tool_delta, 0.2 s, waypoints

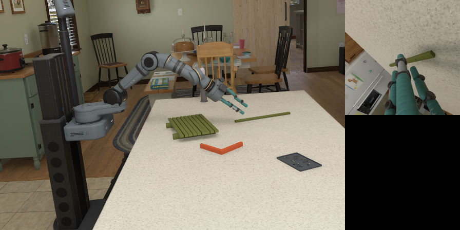R 306 556 1993, 76 65 7, -64 76 -10, 36. Base. Camera 631, -2 27 96, 100 8 0

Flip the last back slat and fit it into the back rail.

R476502494490492495500
